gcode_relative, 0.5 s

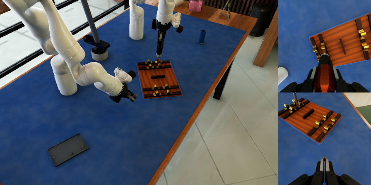R 433 -264 862, 16 61 -78, 97 -25 0, 2. L 392 62 972, -14 16 -98, 33 -92 -19, 30. Camera 875 -877 1617, -40 60 -70, 83 55 0

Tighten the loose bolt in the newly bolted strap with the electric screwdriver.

T1 G91 G1 X0.0 Y0.0 Z0.0 A0.0 B0.0 C0.0 S0.0
T2 G91 G1 X0.2 Y1.0 Z-10.6 A0.0 B0.0 C0.0 S0.3
